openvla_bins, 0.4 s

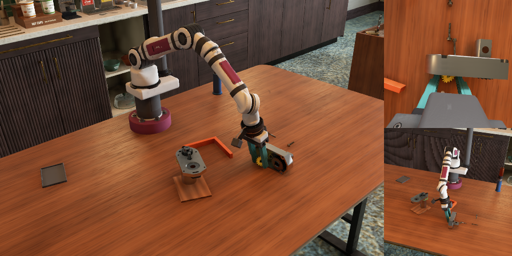R 225 111 1252, 25 75 61, 63 35 -69, 34. Camera 737, -5 -87 -49

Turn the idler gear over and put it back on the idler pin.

124 128 125 128 128 128 77
